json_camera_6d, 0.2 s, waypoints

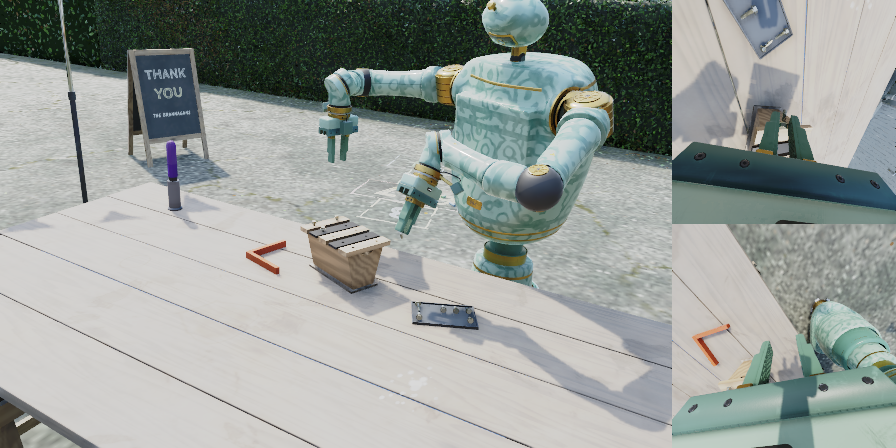R 4 -195 1699, -4 92 38, 78 -21 59, 34. L 160 9 1378, -40 91 4, -64 -26 -72, 14. Base. Camera 692, 4 -93 -38
{"right": {"position": [0.004, -0.195, 1.699], "rotation": [-0.626, -0.320, 0.711, 0.779, -0.206, 0.593], "gripper": 0.034}, "left": {"position": [0.160, 0.009, 1.378], "rotation": [0.649, 0.314, -0.693, -0.644, -0.257, -0.720], "gripper": 0.014}, "base": [0.000, 0.000, 0.000]}

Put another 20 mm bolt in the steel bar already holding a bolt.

{"right": {"position": [0.004, -0.195, 1.699], "rotation": [-0.626, -0.320, 0.711, 0.779, -0.206, 0.593], "gripper": 0.034}, "left": {"position": [0.131, -0.005, 1.406], "rotation": [0.731, 0.467, -0.498, -0.486, -0.157, -0.860], "gripper": 0.000}, "base": [0.000, 0.000, 0.000]}
